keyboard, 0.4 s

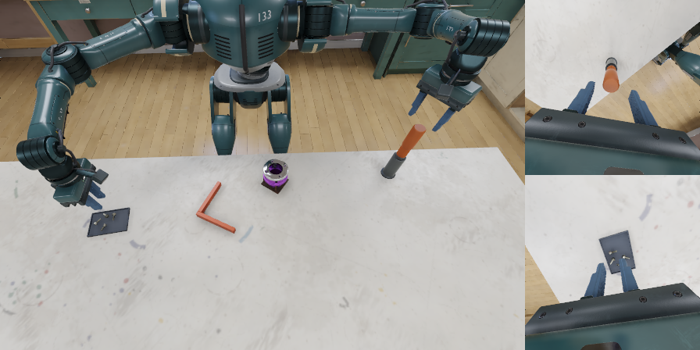R -459 610 330, 0 100 0, 12 0 -99, 25. L 420 469 492, -1 100 0, -59 0 80, 61. Base. Camera 724, -1 83 56, 100 1 0

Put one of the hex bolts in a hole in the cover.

R> a47 f9 s12 e4
